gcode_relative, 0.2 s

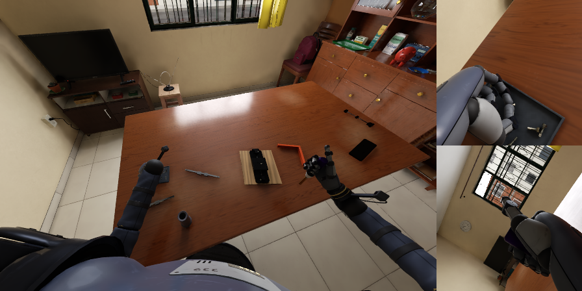R 469 -252 258, 8 95 29, 98 -12 13, 0, tips 66 97 77, 21 34 77, 5 31 67, -11 28 62, -27 38 70. L 453 405 5, 19 -4 -98, -19 -98 1, 0, tips 18 -40 106, 20 -53 108, 7 -45 63, -10 -43 56, -22 -42 51. Base. Head 9 50. Camera 126 12 695, 63 10 -77, 16 -99 0

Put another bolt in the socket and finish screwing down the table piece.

G4 P0
